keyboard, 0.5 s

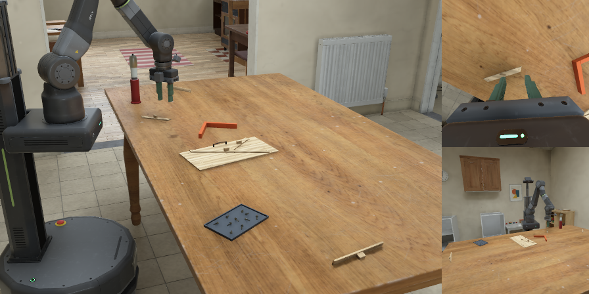R -223 568 1841, 2 100 0, 87 -2 -49, 40. Base. Camera 1420, 0 39 92, 100 0 0

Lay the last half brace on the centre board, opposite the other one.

> a45 f25 w3 i1 e14
